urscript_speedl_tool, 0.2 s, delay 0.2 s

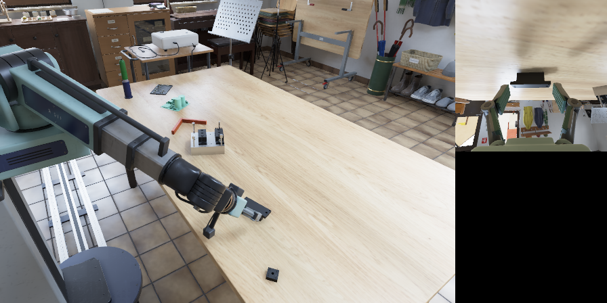R 55 611 620, 44 74 51, -75 0 66, 78. Base. Camera 1428, 0 55 84, 100 -1 0

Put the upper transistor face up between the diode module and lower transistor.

speedl(in_tool([0.022, -0.004, 0.068, -0.05, -0.08, -0.03]), a=5)
rq_move(47)
set_base([0.000, 0.000, 0.00])
